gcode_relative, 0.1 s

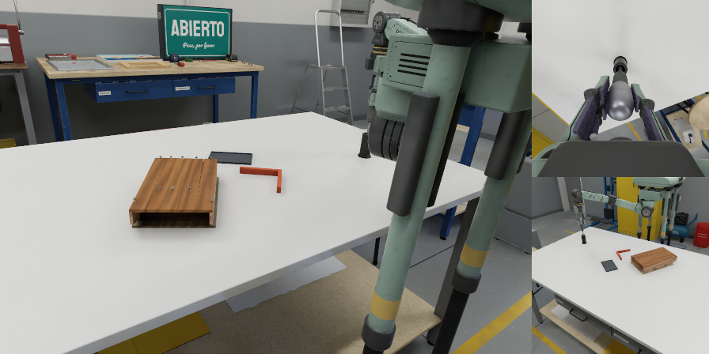R 678 -444 213, 0 0 -100, 88 -48 0, 33. Base. Camera -174 598 460, 75 -53 -40, -56 -83 5

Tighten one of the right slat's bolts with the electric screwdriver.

G91 G1 X0.0 Y0.9 Z14.2 A0.0 B0.0 C0.0 S14.9
